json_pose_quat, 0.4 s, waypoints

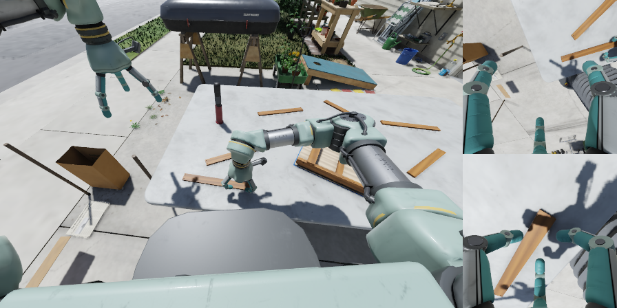R 403 -53 795, 0 0 -100, -97 22 0, 59, tips 0 -38 140, 32 19 140, -32 19 140. L 553 283 1097, 0 0 -100, 0 -100 0, 142, tips 0 82 147, 71 -41 147, -71 -41 147. Base. Head -3 51. Camera 103 -3 1359, 63 -4 -77, -5 -100 0
{"right": {"position": [0.403, -0.053, 0.795], "rotation": [0.002, 0.623, -0.782, 0.002], "gripper": 0.059, "thumb": [0.000, -0.038, 0.140], "index": [0.032, 0.019, 0.140], "middle": [-0.032, 0.019, 0.140]}, "left": {"position": [0.553, 0.283, 1.097], "rotation": [0.002, 1.000, 0.001, -0.002], "gripper": 0.142, "thumb": [0.000, 0.082, 0.147], "index": [0.071, -0.041, 0.147], "middle": [-0.071, -0.041, 0.147]}, "base": [0.000, 0.000, 0.000], "head": [-0.054, 0.882]}

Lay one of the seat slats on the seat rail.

{"right": {"position": [0.424, 0.044, 0.784], "rotation": [0.000, 0.625, -0.780, 0.002], "gripper": 0.060, "index": [0.033, 0.019, 0.140], "middle": [-0.033, 0.019, 0.140]}, "left": {"rotation": [0.001, 1.000, 0.001, -0.002]}}
